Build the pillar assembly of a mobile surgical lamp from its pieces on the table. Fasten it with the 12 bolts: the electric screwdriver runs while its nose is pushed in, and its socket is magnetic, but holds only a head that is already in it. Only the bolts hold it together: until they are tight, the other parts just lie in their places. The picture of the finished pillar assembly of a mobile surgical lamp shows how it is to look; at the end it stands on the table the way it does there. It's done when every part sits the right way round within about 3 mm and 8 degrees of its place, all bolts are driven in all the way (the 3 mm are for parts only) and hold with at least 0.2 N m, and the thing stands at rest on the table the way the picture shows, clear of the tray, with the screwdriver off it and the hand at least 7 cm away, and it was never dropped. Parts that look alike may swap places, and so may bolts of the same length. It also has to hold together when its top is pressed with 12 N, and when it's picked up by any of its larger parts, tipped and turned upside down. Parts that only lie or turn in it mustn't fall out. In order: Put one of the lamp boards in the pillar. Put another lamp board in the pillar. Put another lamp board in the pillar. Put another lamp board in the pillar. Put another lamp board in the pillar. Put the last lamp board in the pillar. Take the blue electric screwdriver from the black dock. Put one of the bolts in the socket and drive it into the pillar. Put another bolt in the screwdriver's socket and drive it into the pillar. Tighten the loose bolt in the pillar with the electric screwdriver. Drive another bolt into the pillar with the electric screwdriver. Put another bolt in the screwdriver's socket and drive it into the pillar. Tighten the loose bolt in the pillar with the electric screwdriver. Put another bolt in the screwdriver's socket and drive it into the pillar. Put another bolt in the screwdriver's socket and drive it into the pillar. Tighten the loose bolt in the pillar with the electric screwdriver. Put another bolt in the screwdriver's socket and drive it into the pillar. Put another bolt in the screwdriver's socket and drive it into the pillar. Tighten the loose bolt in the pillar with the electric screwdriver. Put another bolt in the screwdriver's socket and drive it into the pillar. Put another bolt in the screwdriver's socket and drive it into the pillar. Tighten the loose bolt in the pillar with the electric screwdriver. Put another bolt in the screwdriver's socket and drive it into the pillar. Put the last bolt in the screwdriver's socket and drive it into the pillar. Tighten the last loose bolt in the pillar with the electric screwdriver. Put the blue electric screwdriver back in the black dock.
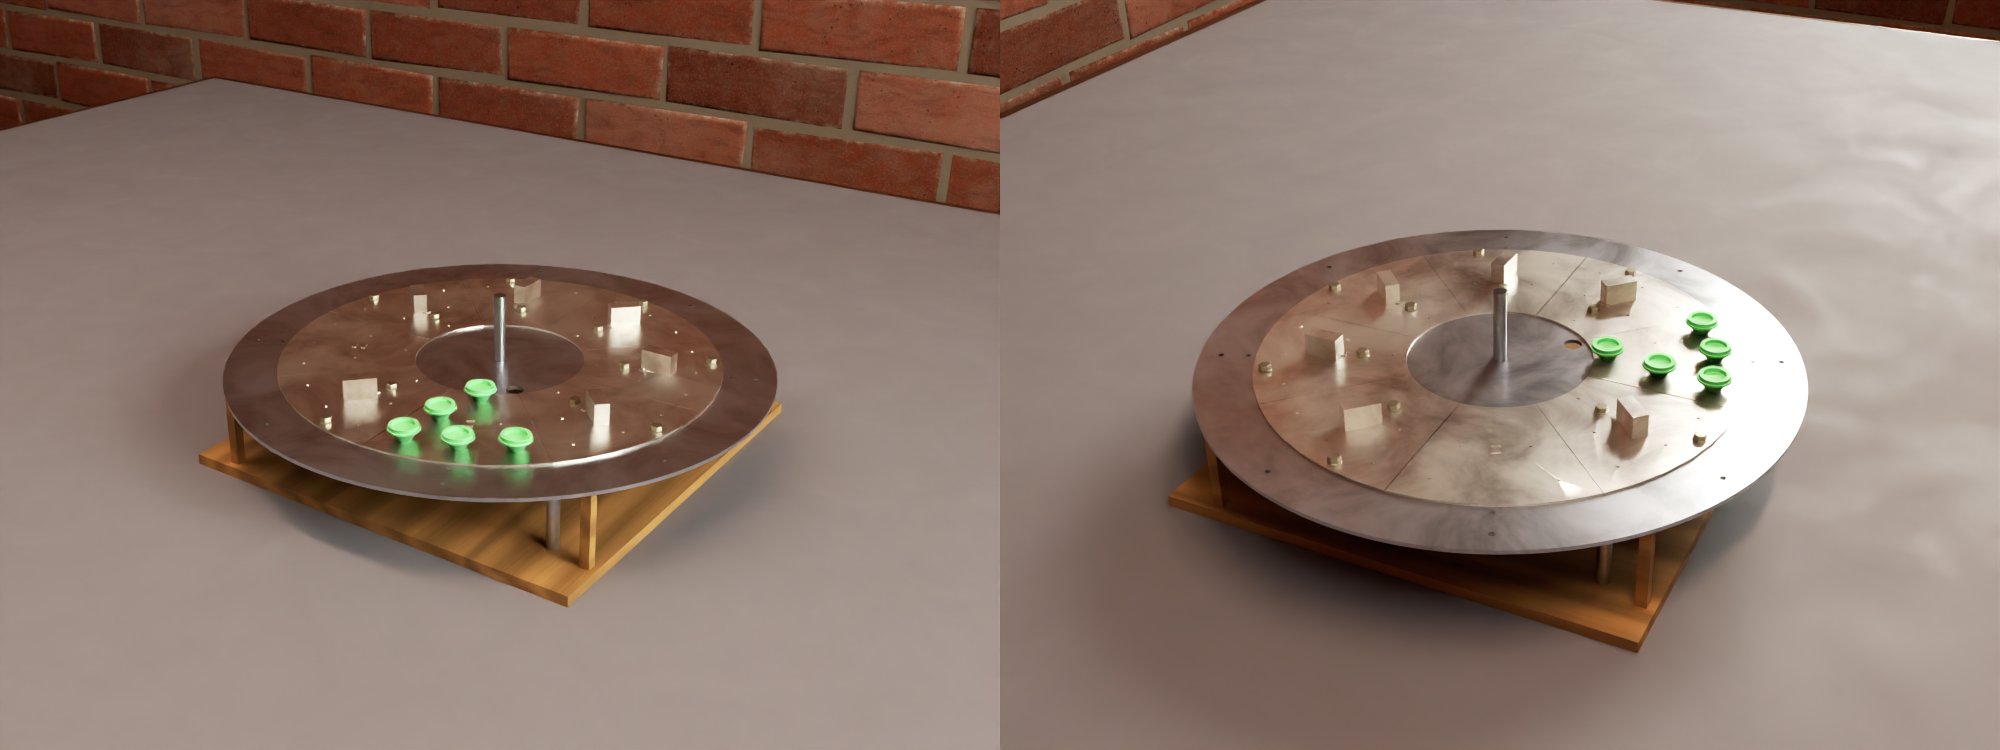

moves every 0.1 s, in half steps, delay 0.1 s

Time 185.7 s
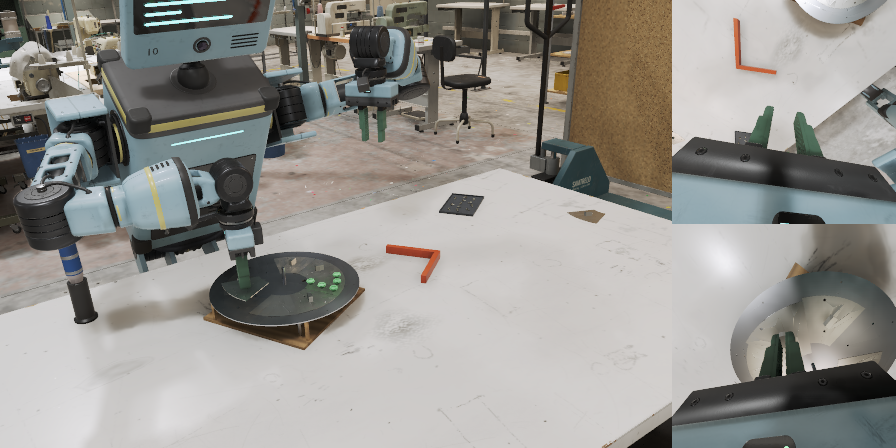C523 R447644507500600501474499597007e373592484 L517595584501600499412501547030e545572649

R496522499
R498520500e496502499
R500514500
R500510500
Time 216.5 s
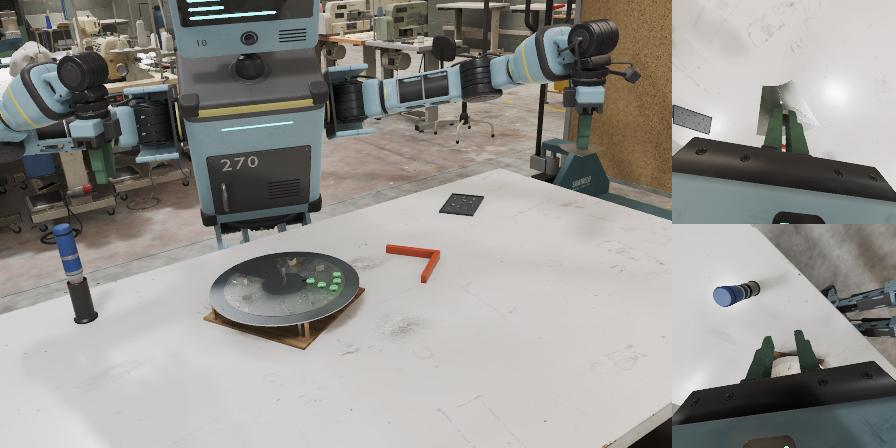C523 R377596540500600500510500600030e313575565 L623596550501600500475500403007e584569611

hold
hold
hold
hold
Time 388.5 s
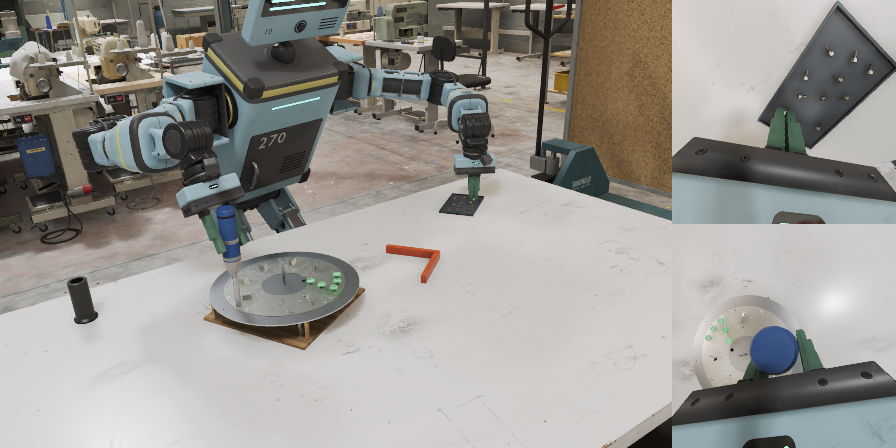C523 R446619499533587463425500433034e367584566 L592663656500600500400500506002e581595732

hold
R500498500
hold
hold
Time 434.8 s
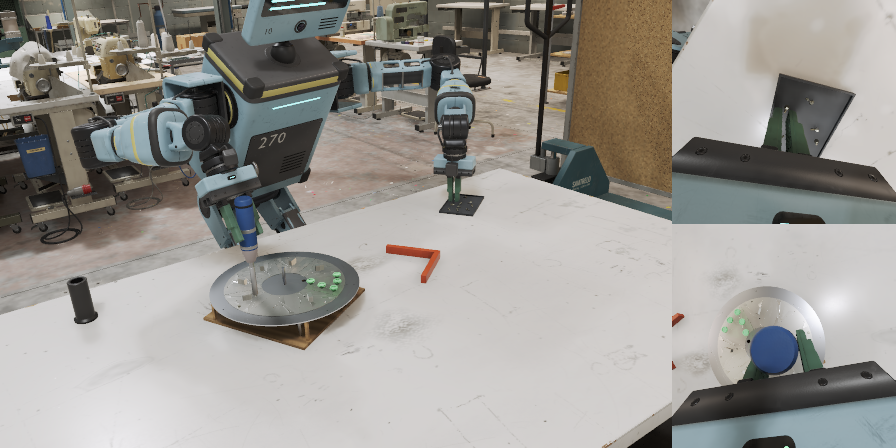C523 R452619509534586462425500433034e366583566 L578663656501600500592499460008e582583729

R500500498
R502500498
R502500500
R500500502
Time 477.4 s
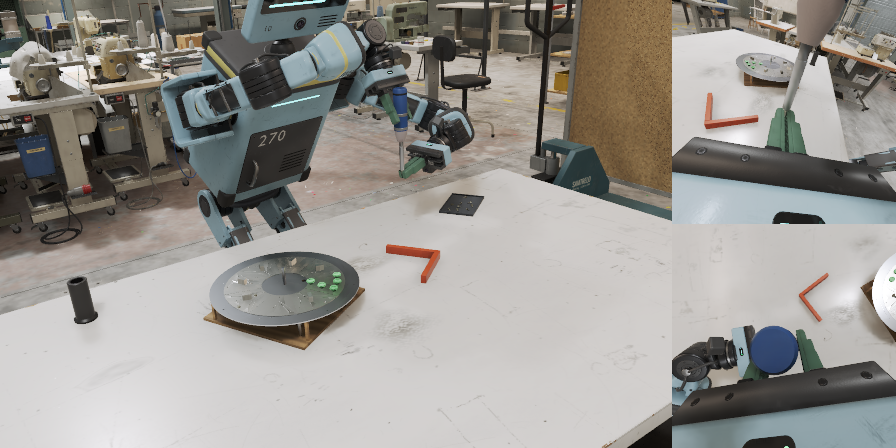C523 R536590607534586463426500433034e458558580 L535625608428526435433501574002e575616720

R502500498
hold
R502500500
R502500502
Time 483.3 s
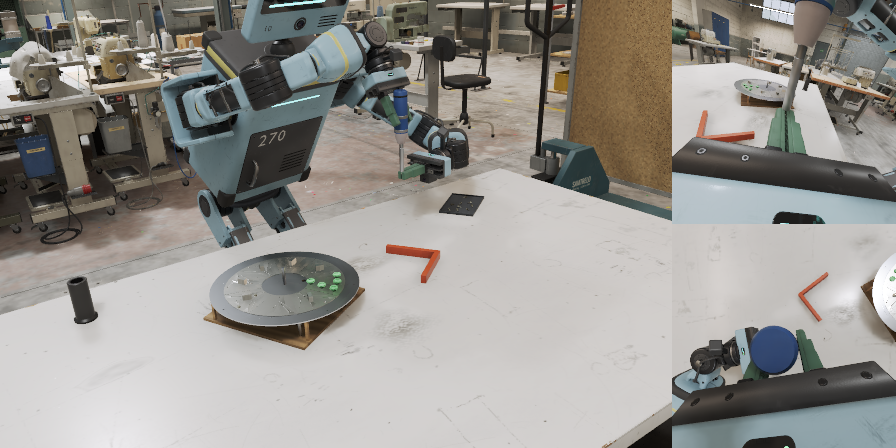C523 R536592607533587463426500433034e459559580 L535625607426501433433500574002e568629721

R500496502 L498496500498500500500
R500494502 L498498500
hold
hold
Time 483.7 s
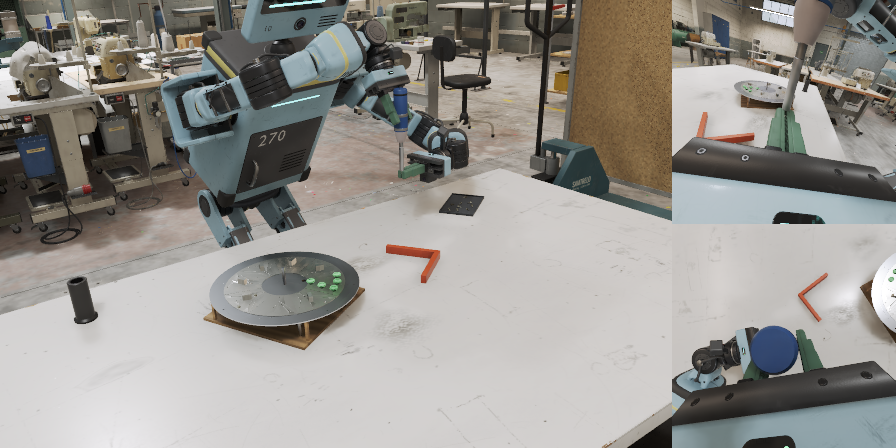C523 R536591607533587463426500433034e459558581 L535624607426500433433501574002e568629721

hold
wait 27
L500500500500500500515
L500502500500500500509
hold
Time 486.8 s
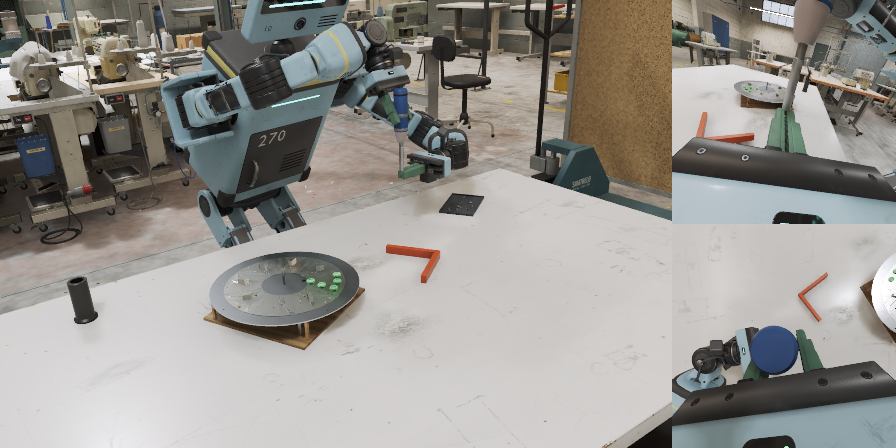C523 R537591607533587463426500433034e459558581 L535625607426500433433501574006e567629721

hold
hold
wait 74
R500494500 L502500502
R500486500 L508504507502500500500
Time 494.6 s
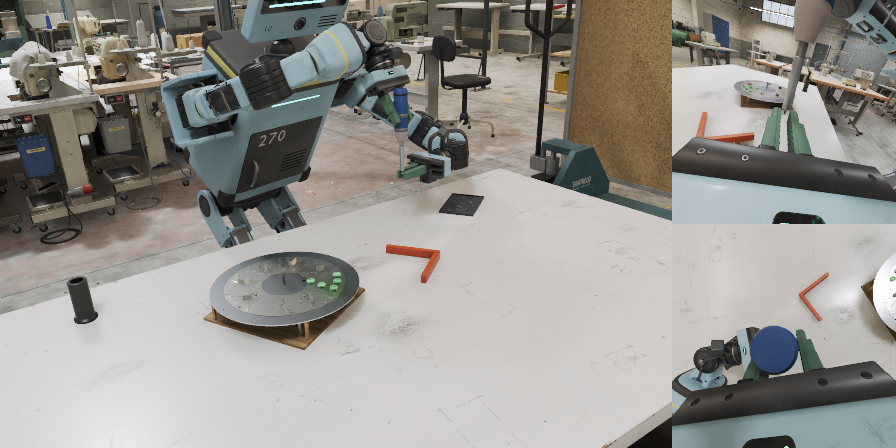C523 R537591607533587463426500433034e459558580 L535625607426500433433501574011e567629721

R495482497 L516512515507500492500
R488484490 L522526524518500480500e527458521
R473490477 L522540524531500465500
R451498462 L519548522543502454500
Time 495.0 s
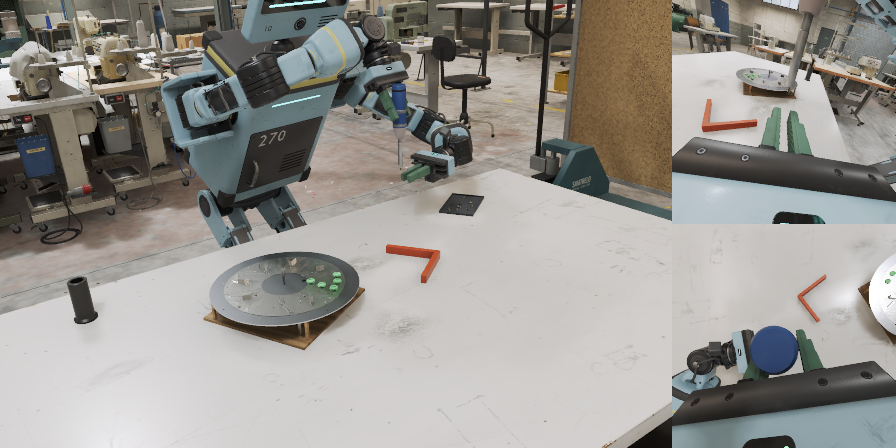C523 R535588605534587463426500433034e457557580 L539629611427514434433501574011e570625724

R433506447 L523550522547502445500
R425510437 L533548528546504439500
R424512435 L545542535541508436500
R424512435 L554532541533518435500
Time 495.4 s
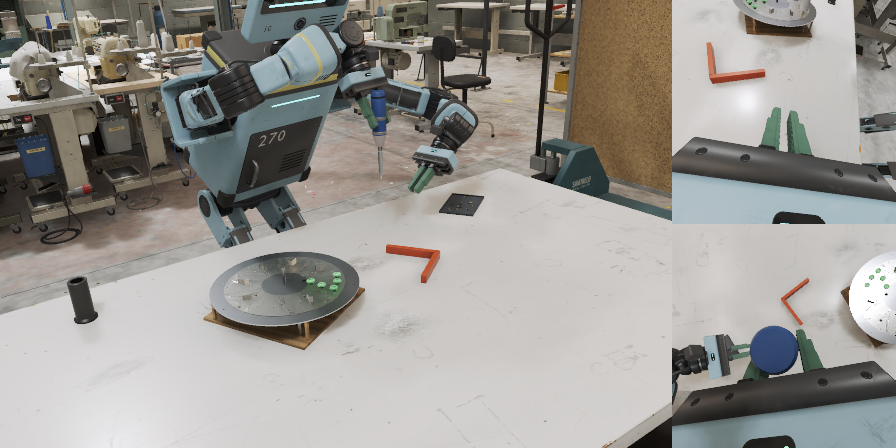C523 R520589593534587463426501433034e444559570 L544640616442563448436504576011e578608723

R424512433 L561526544523532436500
R426510432 L563520544514544442500
R428508434 L562514542509554449503e506466489
R426508434 L560512540506562454500
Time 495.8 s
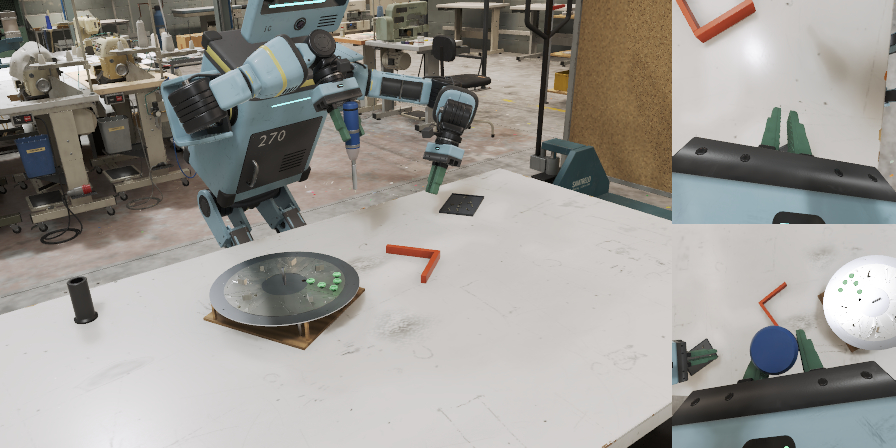C523 R504592578534587463426500433034e424564561 L558645626468590470462517591011e580598719

R424508435 L560510538507566459496
R425510437e403516495 L560508538510568463500
R425510439 L562510538511568467500e501484496
R423508439 L559516536514564470500
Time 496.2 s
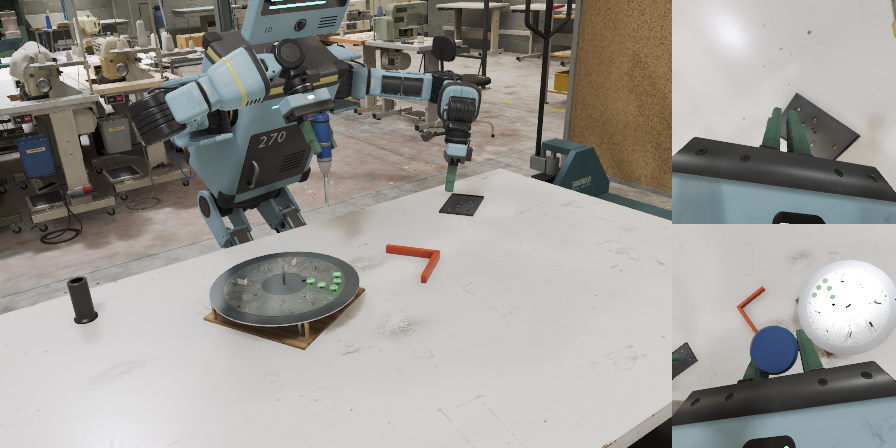C523 R488595564534587463426500433034e403569558 L571647634486598488516514598010e581593718

R424506435 L550524530513554477500
R423514431 L534538523511538485500
R425510430 L521540514506524490500
R426510434 L508540507
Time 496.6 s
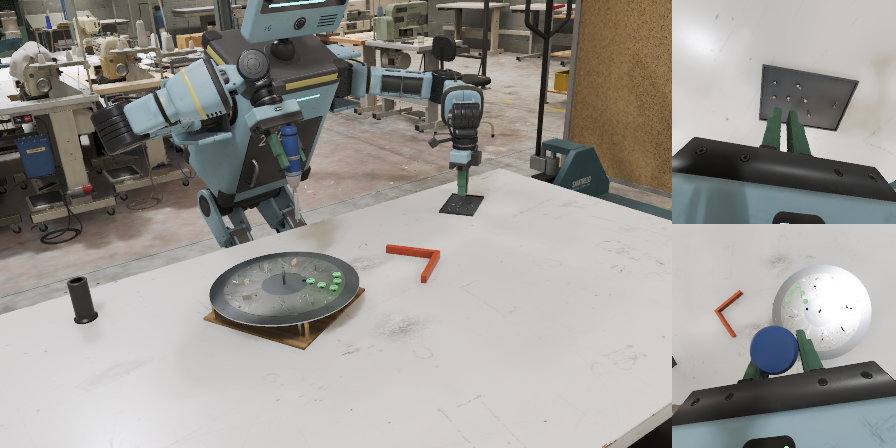C523 R471597550534587463426500433034e382573560 L581653640499600499550502587010e581592718

R424508435 L500536502
R420508434 L500524500
R420508436 L500512500
R424510435 L500506500
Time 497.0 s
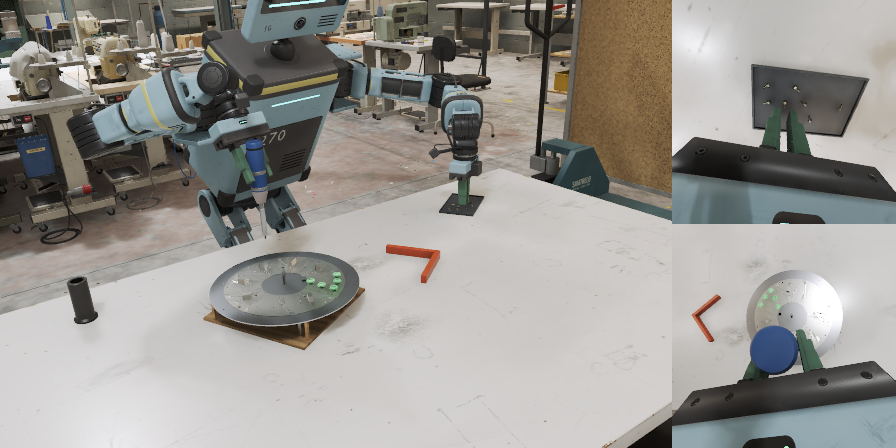C523 R454599535534587463426500433034e366577567 L582660640500600499552500585010e581595717

R429514438
R435520445
R450526458
R468536474
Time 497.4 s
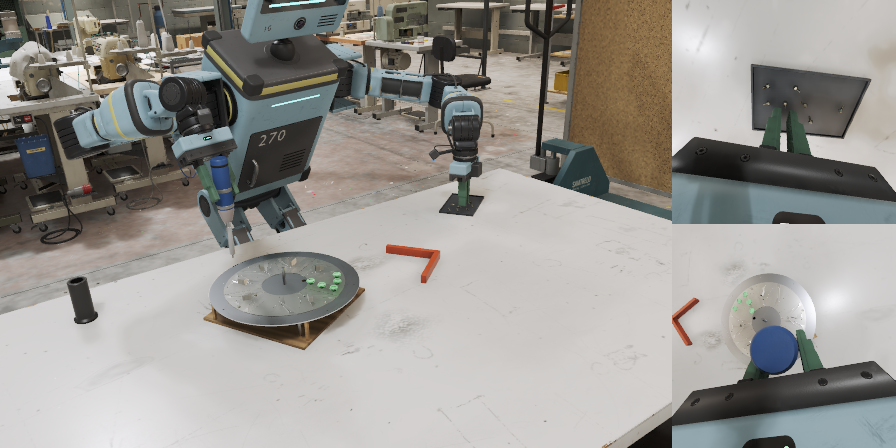C523 R439604522534587463426500433034e355579573 L582660640500600499552501585010e581595717

R483544487
R493542497
R500534502
R500522502
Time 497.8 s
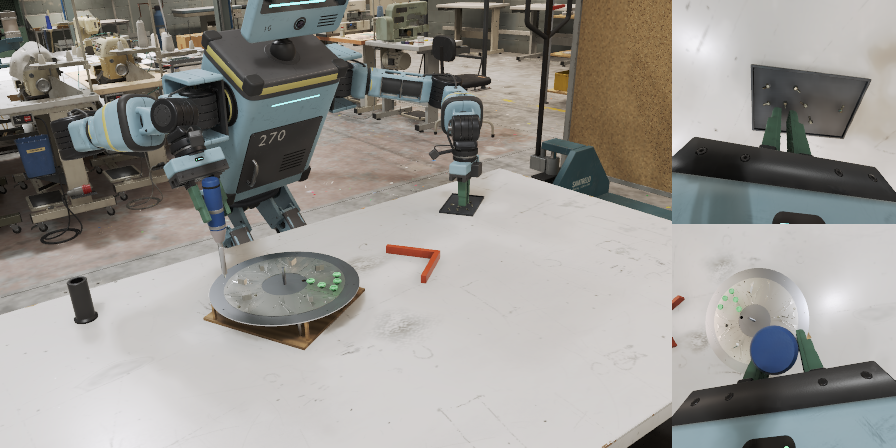C523 R436613519534587463426500433034e351581576 L582660640500600499552501585010e581595717

R500512502
hold
hold
hold
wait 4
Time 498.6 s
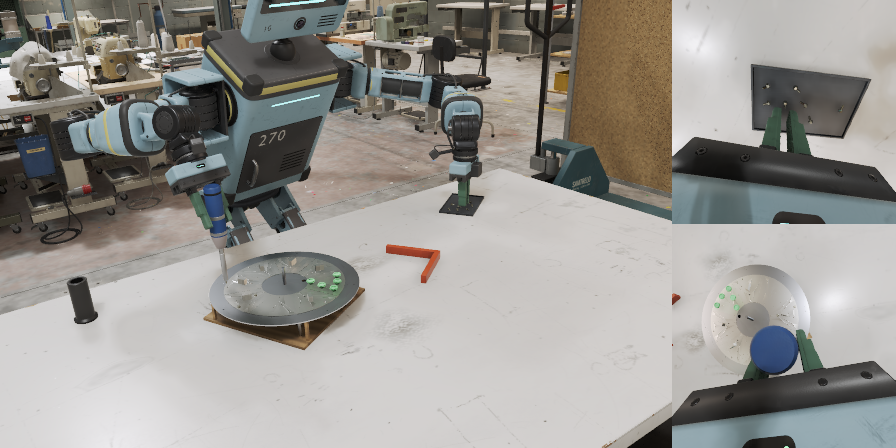C523 R436615520534587463426500433034e351581576 L582660640500600499552501585010e581595717

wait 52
R500502502 L498504500
R502506502 L498510500
R502508500 L500512500
R500508500 L500510500
R500506500 L500508500
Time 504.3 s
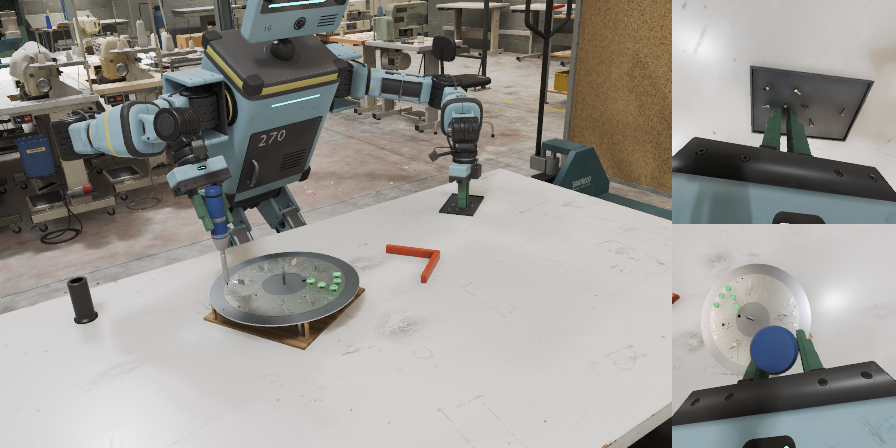C523 R436617520534587463426500433034e351581576 L582662640500600499552501585010e581596717

R500504500 L500506500
hold
hold
hold
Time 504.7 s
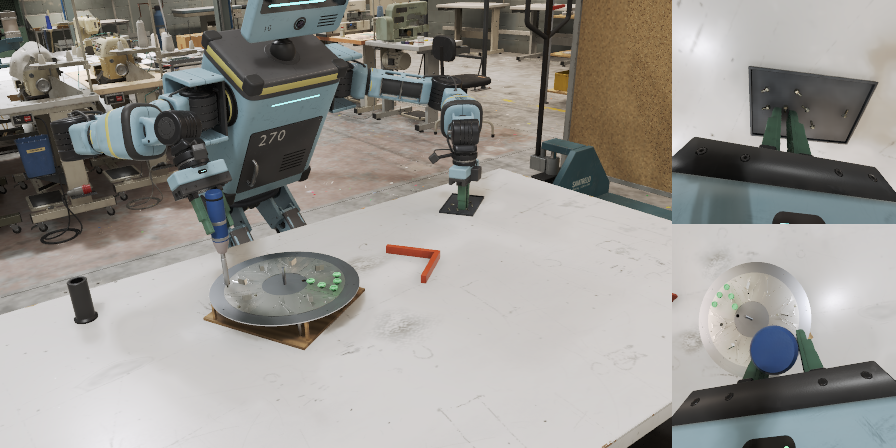C523 R436618520534587463426500433034e351581576 L581663640500600499552501585010e580596717

hold
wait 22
L500500500500500500503
R500500500 L500500500500500500503
R498502500 L500502500500500500494
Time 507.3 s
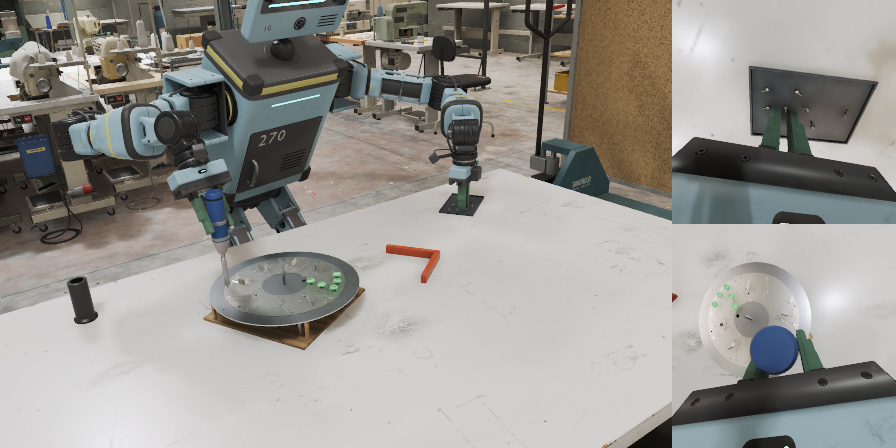C523 R436618520534587463426500433034e351581576 L581663640500600499552501585013e580596717

R500502500
R502502500
L498500500
hold
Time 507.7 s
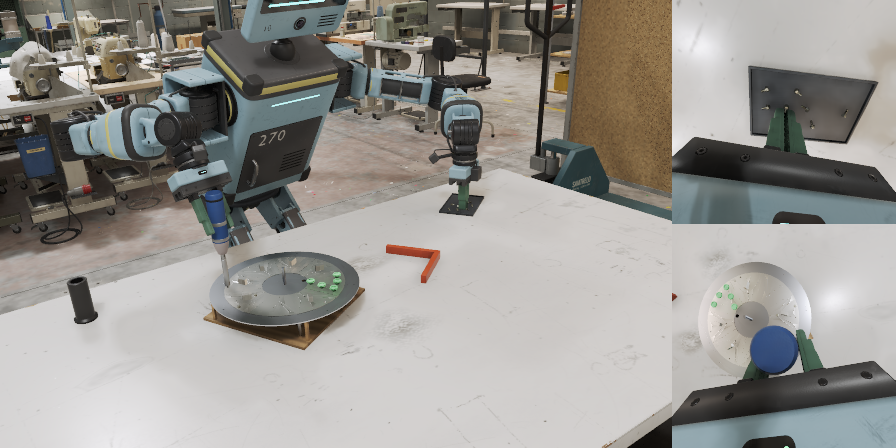C523 R437619519534587463426500433034e351581576 L582663640500600499552500585003e580597717

R500500502 L496500501
R498500502 L497500503
L497500503
R498500500
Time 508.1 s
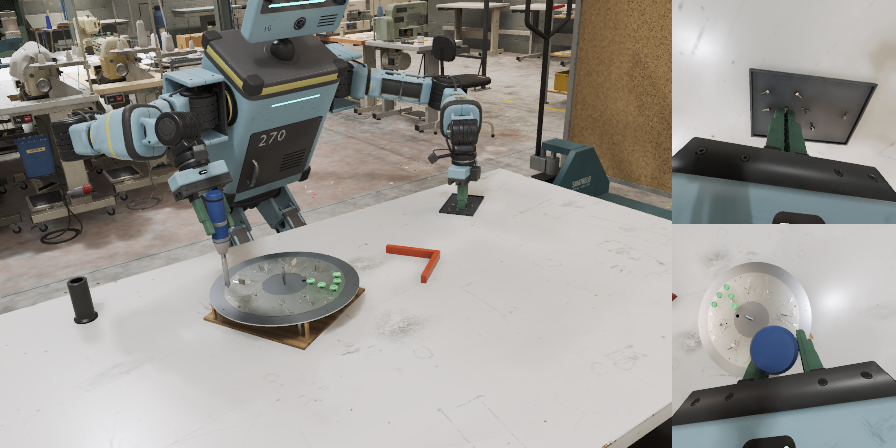C523 R437619520534586463426500433034e351581577 L581663641500600499552501585003e580597717

R498500498 L496500501
L497500503
R500500498
R502500500 L500500500500500500495
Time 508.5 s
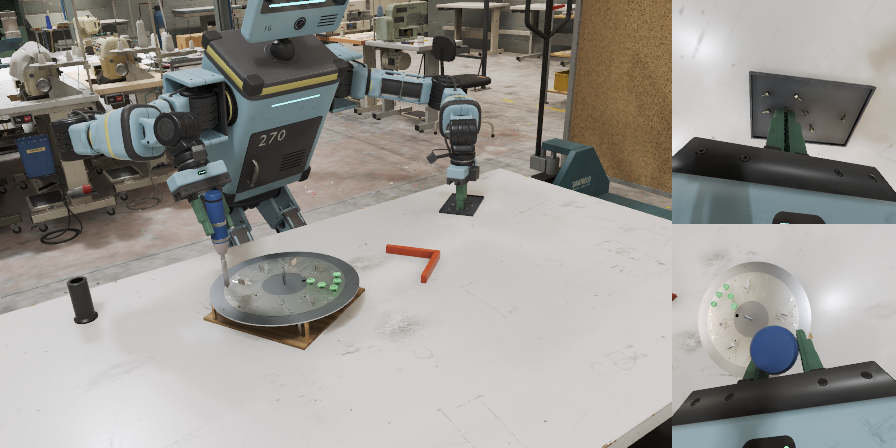C523 R436619519534587463426500433034e351581577 L580663641500600499552501585003e580597718

L500500500
R500500502
hold
hold
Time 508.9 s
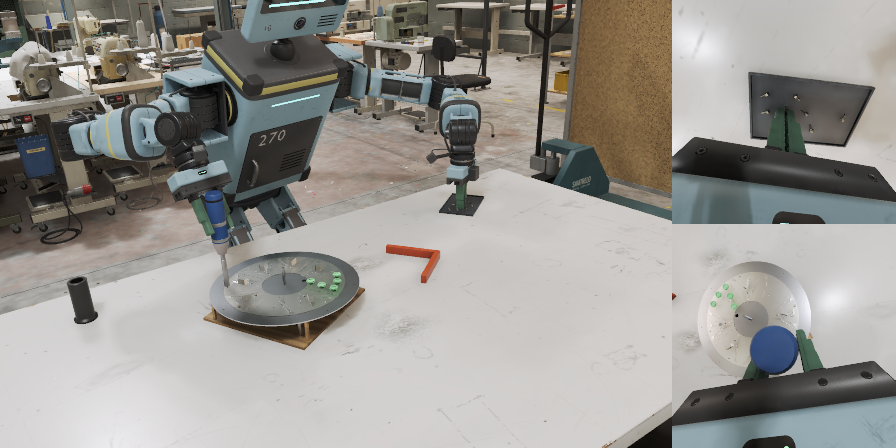C523 R436619519533587463426500433034e351581577 L580663641500600499552501585002e580597718

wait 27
R500500500
R500504500
R500506500
R500510500
R500510500
hold
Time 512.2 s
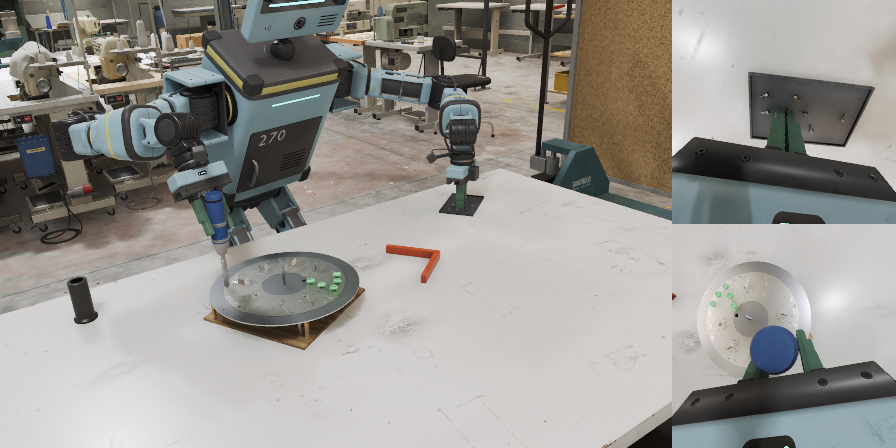C523 R436619520534586462426500433034e350581577 L580663641500600499552501585002e580597718

hold
hold
hold
hold
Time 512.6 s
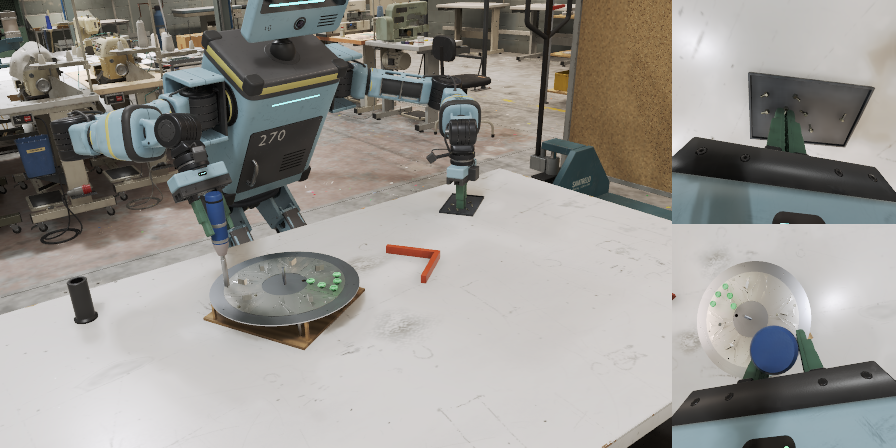C523 R436619520534586462426500433034e350581577 L580663641500600499552501585002e580597718

hold
hold
hold
R500508500
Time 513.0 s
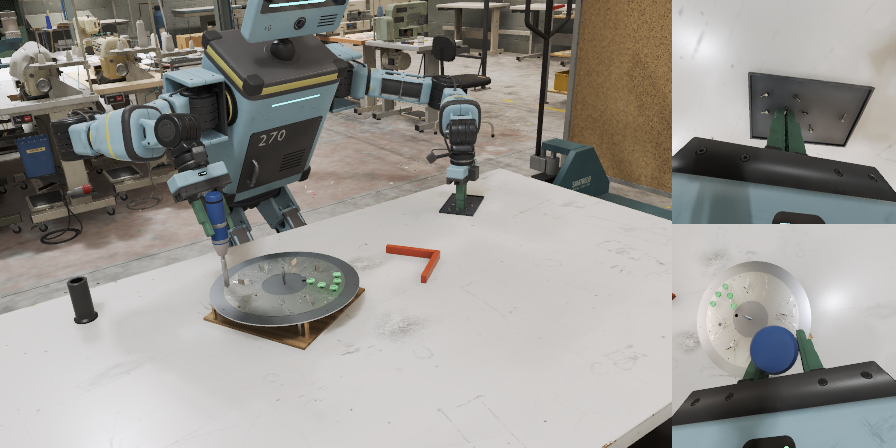C523 R436620520534586462426500433034e350581577 L580663641500600499552501585002e580597718

hold
hold
hold
hold
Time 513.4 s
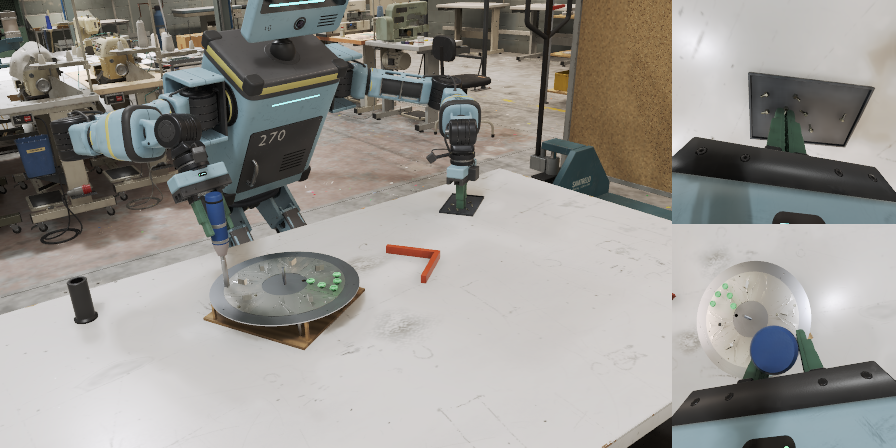C523 R436620520534586462426500433034e350581577 L580663641500600499552501585002e580597718

hold
R500504500
R500500500
R500498500
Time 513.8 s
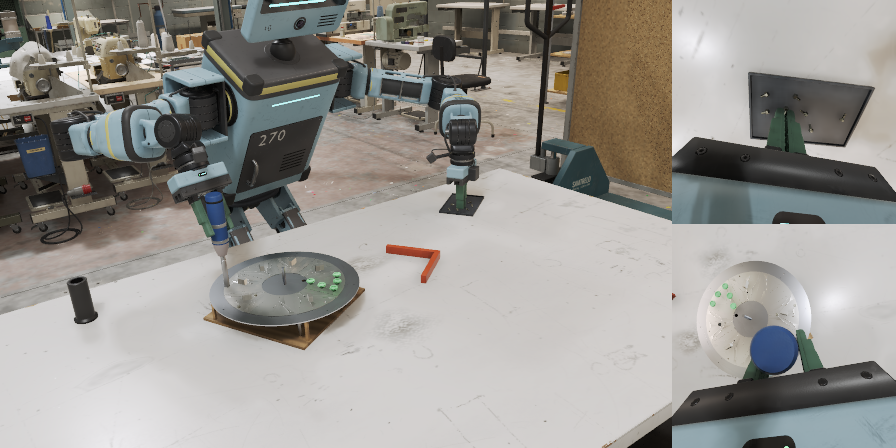C523 R436620520534586462426500433034e350581577 L580663641500600499552501585002e580597718

hold
R500500500
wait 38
R500498500
hold
R500496498
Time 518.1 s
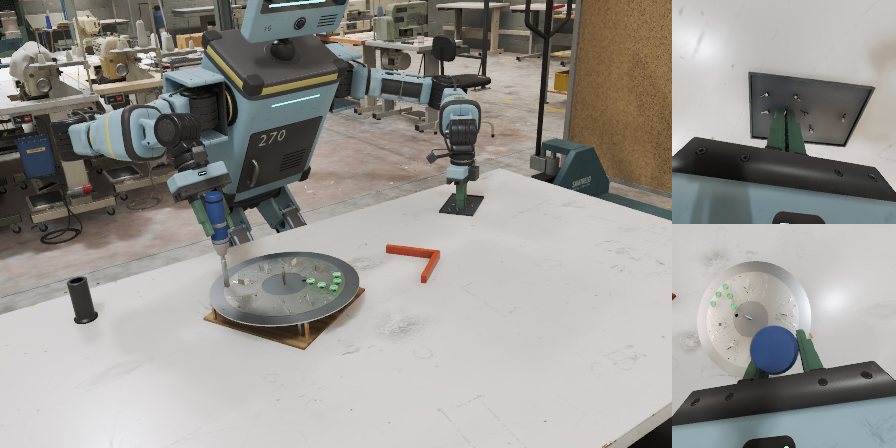C523 R436619520534587463426500433034e350581577 L580663641500600499552501585002e580597718

hold
R502494498
R502494500
R500494502
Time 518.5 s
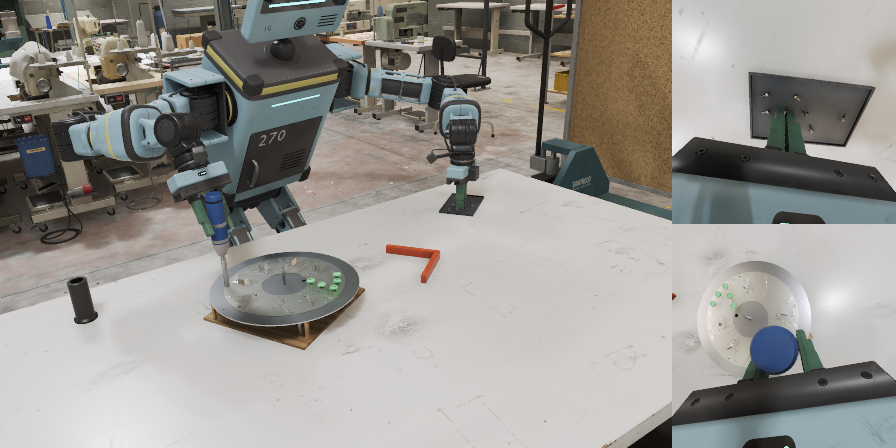C523 R436619519533587464426500433034e351582576 L580663641500600499552501585002e580597718

hold
R498494500
R498494500
hold
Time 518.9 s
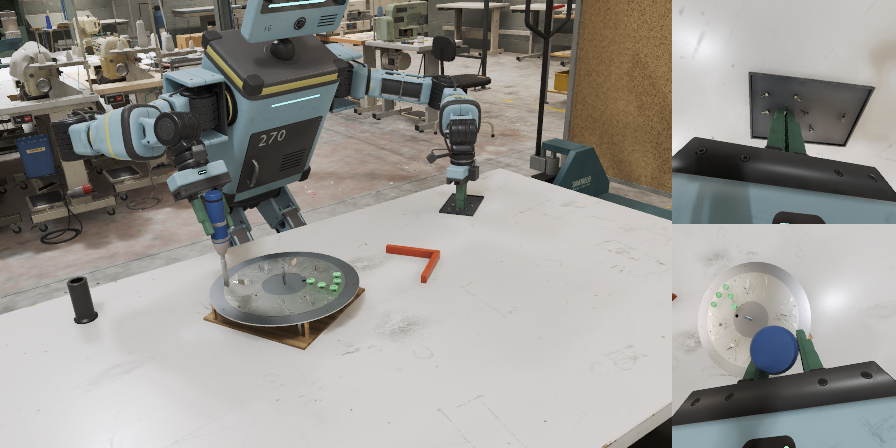C523 R436619519534587463426500433034e351581576 L580663641500600499552501585002e580597718

hold
R500498500
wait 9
R500492500 L500496500
R500482500 L502488500
R500466502 L500474498498498500500
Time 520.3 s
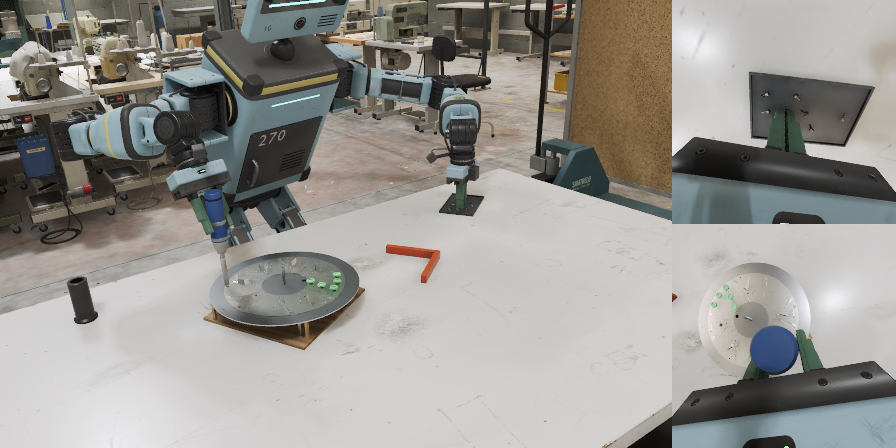C523 R436618519534587463426500433034e351581576 L580663641500600499552501585002e580596718

R498448502 L492460492497494505500
R506436509 L475454481491484514500
R525438521 L453460463481468527500
R547446537 L438468452476456538500e500506510
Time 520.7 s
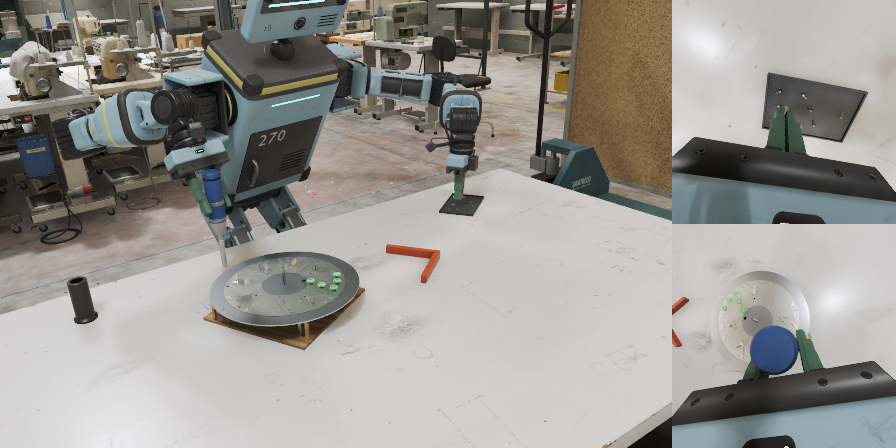C523 R437607520534587463426500433034e352580575 L576654638493600494544509590002e581594718

R565460553e541488471 L431472446474452549500
R573474562 L429472446477452552500
R578478567e552484468 L427468446480452558500
R579480569 L427464448483454561500e496536511
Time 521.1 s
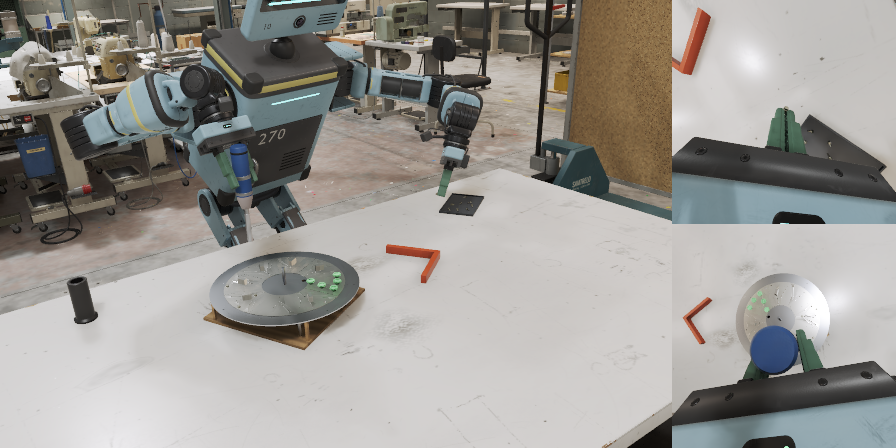C523 R451599532533587463426500433034e361578569 L561648626466589470502533594002e580596720

R578478567e567482469 L434454449486456565500
R575482563 L434452453490460568500e495538505
R577474561e574470475 L438440452493464569500
R575482563 L438454460497470570500e489550498
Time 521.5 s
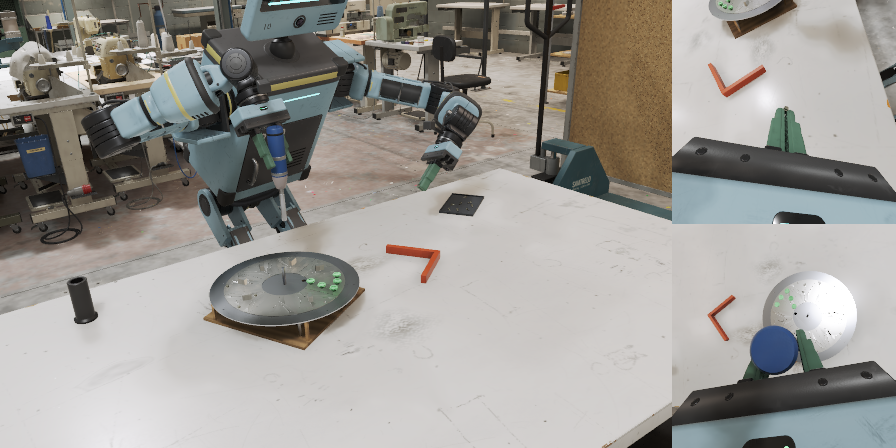C523 R468595546533587463426500433034e376575562 L547638616441562448457530585002e579602722

R577470563e584464484 L453442461496474566500
R576484565 L459462474501482559500e489548494
R577472563e591464496 L475460481499490541500
R575484563 L482488494501496524500
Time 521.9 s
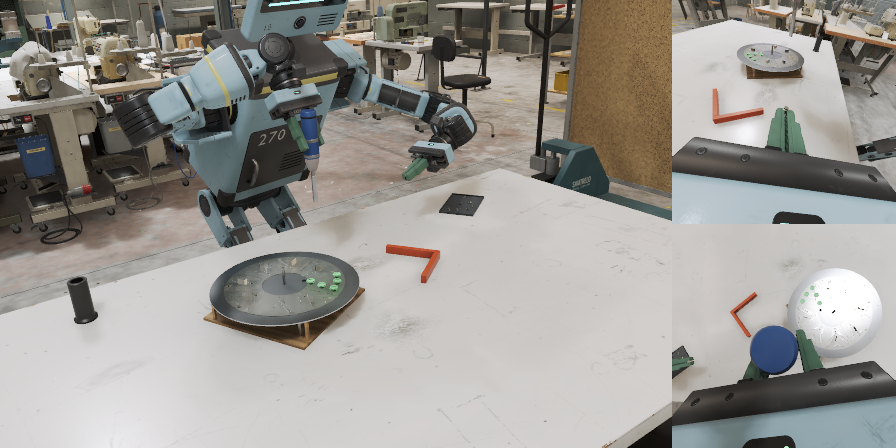C523 R485590560533587463426500433034e395569558 L537627609429532437435505576002e577611721

R578474565
R576482565 L498502500498500502500
R575482563
R575482563
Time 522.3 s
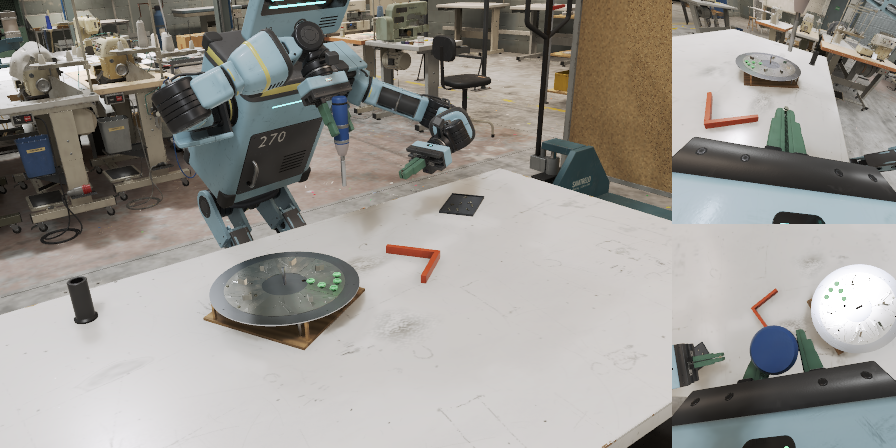C523 R502586574533587463426500433034e416563559 L535625608428526436433501575002e576614720

R575480563
R573482564
R571486562e571462544
R564490558e557454545
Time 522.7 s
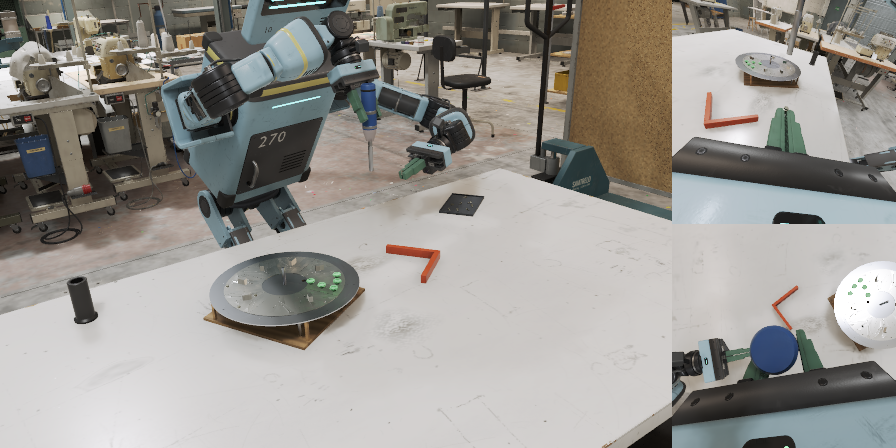C523 R518583588533587463426500433034e436558566 L535626608428526436434501575002e576615720

R554494550 L498498500
R548500541
R545510537
R540512534
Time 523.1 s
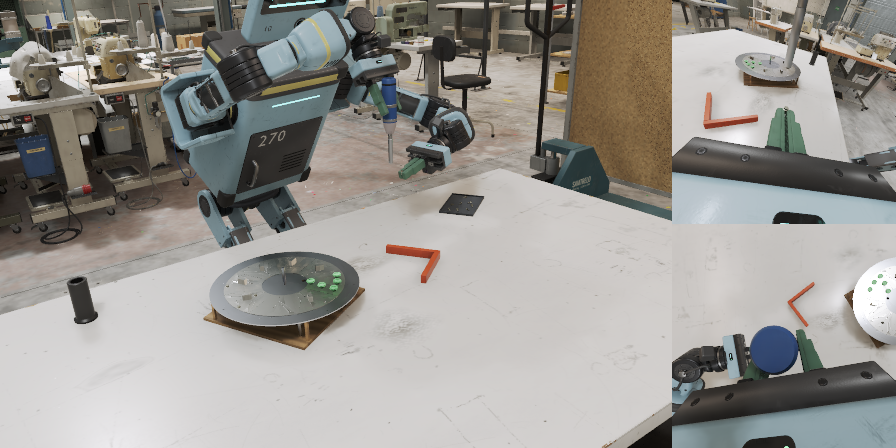C523 R530583598533587463426500433034e448552575 L535625608428526436434501575002e576614720

R533514530
R524512523
R516510515 L500500500
R508504510
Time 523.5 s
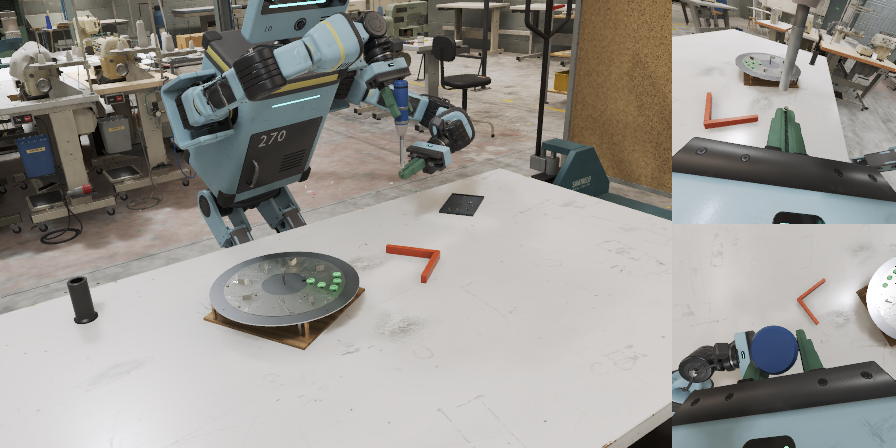C523 R537586604533587463426500433034e456553581 L535625608428526436434501575002e576614720

R503500503
hold
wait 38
R498500502
R497506505
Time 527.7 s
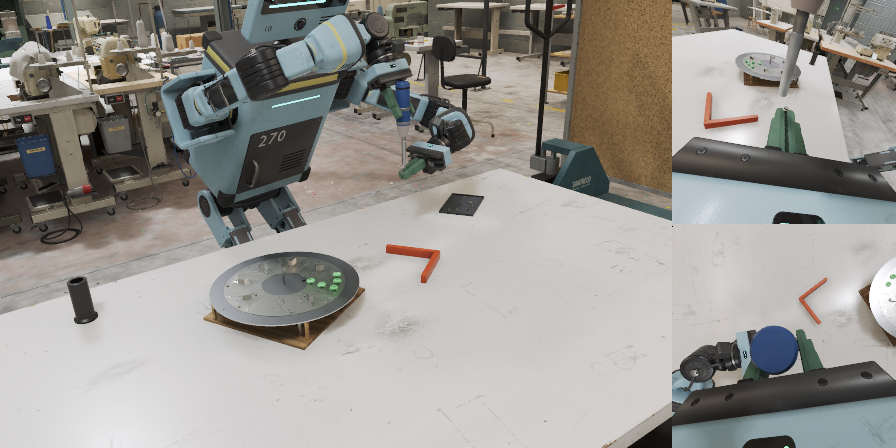C523 R538586605534587463426500433034e457553582 L535625608428526436434501575002e576614720

R495512507
R495514507
R497514505
R498512502
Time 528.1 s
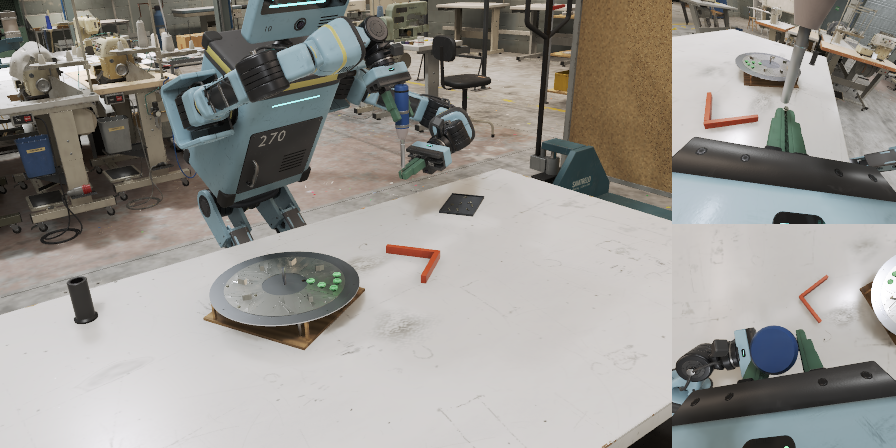C523 R537589606534587463426500433034e457554581 L535625608428526436434501575002e576614720

R500508502 L500498500
hold
hold
hold
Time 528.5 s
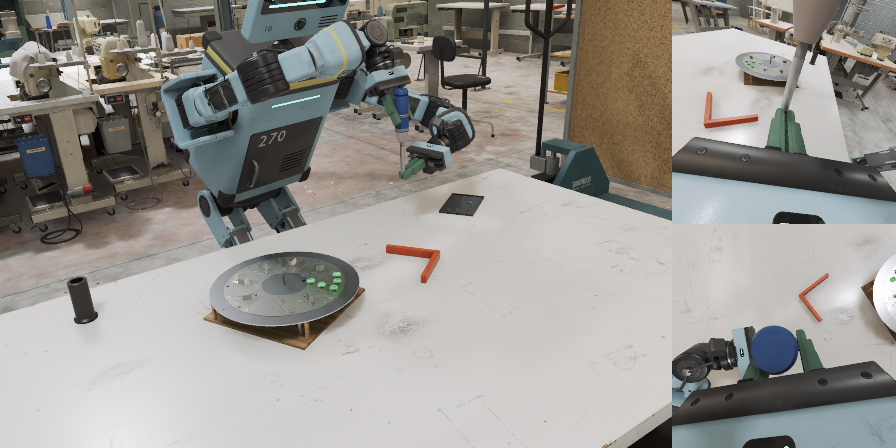C523 R537591606534587463426500433034e458555581 L535626608428526436434501575002e576614720

L500498500
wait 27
R497500503
R495500505
R497500503
R500500498
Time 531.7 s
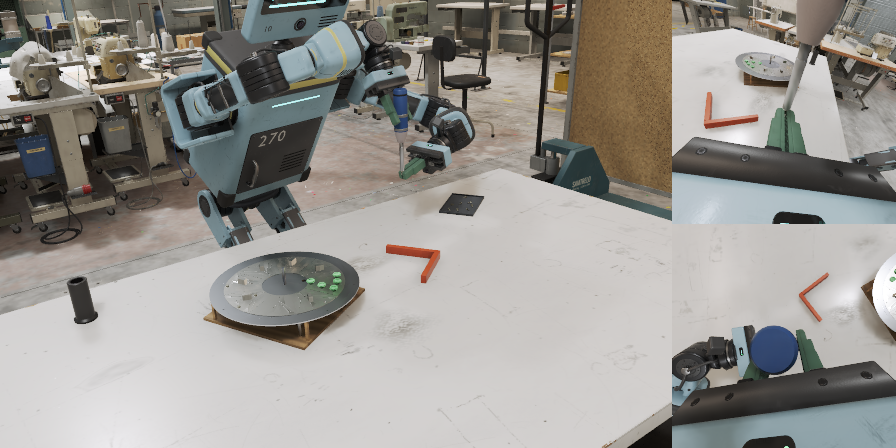C523 R536591607534586463426500433034e457555581 L535625608428526436434501575002e576614720

hold
R502500498
R502500502
hold
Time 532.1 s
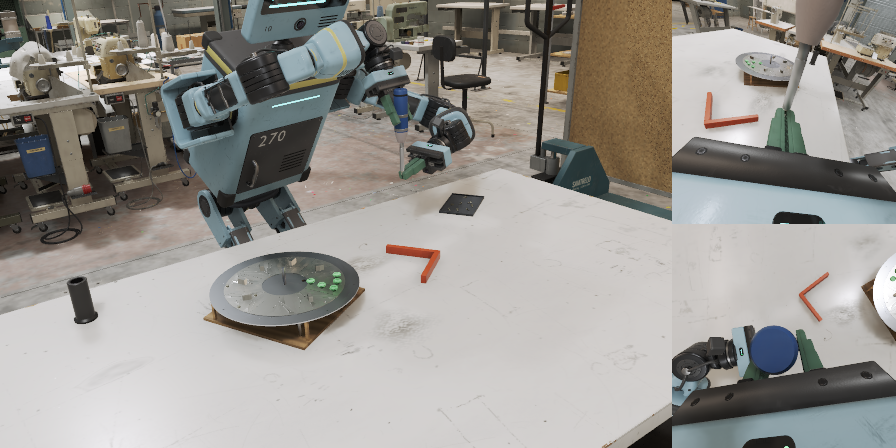C523 R537591606533587463426500433034e457555581 L535625608428526436433501575002e576614720

R501500504
hold
R498498502
hold
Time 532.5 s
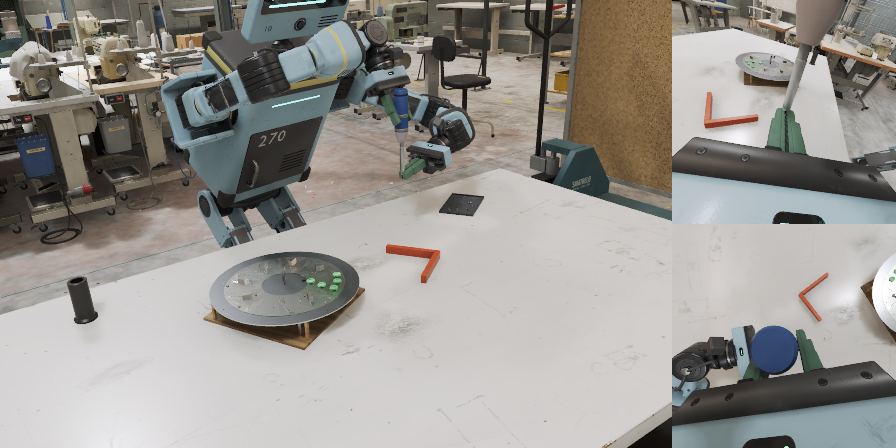C523 R537591607533587463426500433034e458555581 L535626608428526436434501575002e576614720

R498498500
R498500498
R500500500
hold
